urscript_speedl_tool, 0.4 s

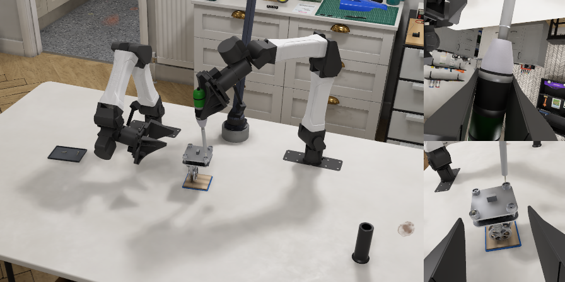R -126 986 1602, 95 22 -22, -22 -1 -97, 75. L -18 868 1544, -78 52 -36, 42 0 -91, 36. Camera 1150, 1 53 85, 100 -2 0

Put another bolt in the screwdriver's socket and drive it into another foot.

speedl(in_tool([0.000, 0.000, 0.000, 0.00, 0.00, 0.00]), a=5) # right
rq_move(0) # right
speedl(in_tool([0.018, 0.001, 0.007, 0.00, 0.01, 0.00]), a=5) # left
rq_move(168) # left
